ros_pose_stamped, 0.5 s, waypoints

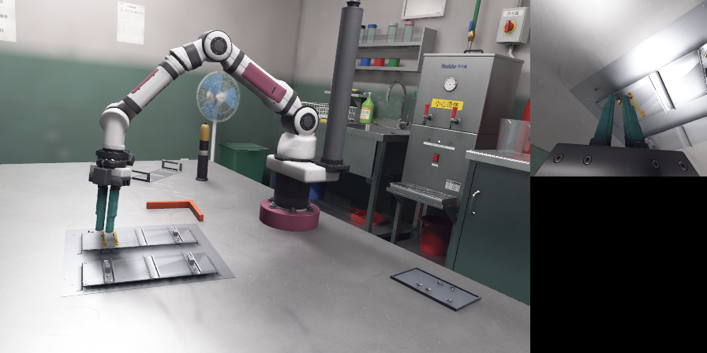R 494 -47 27, 11 10 -99, -67 74 0, 13. Camera 711 862 376, -57 -79 -22, -82 56 10
pose: {position: {x: 0.4940, y: -0.0469, z: 0.0274}, orientation: {x: -0.358, y: 0.931, z: 0.027, w: 0.071}}
gripper: {position: 0.0135}

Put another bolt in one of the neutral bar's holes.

pose: {position: {x: 0.4871, y: -0.0415, z: 0.0529}, orientation: {x: -0.354, y: 0.933, z: 0.027, w: 0.059}}
